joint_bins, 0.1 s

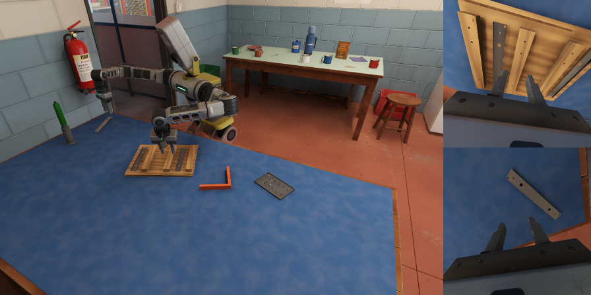R joints 98 52 -84 95 -84 102 37, 464 -266 107, 0 1 -100, 11 -99 -1, 49. L joints 120 61 -120 98 -61 88 78, 410 296 75, -17 -19 -97, 73 -69 1, 38. Torso joints 230. Base. Camera 873 1196 734, -56 -62 -55, -74 67 -1

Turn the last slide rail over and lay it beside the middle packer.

124 126 127 119 125 126 99 112 128 128 128 128 128 128 128 89 128 128 128 128
